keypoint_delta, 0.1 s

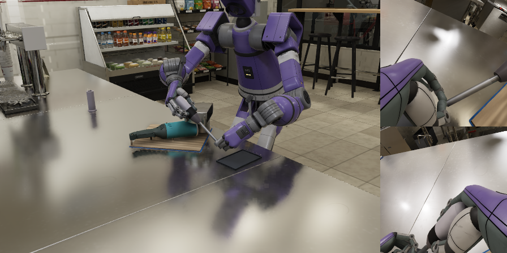R -14 397 1245, 67 61 -42, -68 28 -68, 29, tips 15 22 124, 23 66 125, 6 67 126, -10 43 55. L 89 504 1193, -55 60 59, 60 -20 77, 0, tips 16 -41 106, 20 -50 107, 6 -45 63, -10 -43 56. Base. Camera 572, -1 34 94, 100 2 0

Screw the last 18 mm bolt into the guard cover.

R500499500490504490510496511t504531490i498486496m500485494r500500500 L500500500503499504497501497t501504500i499493500m500502507r500501505
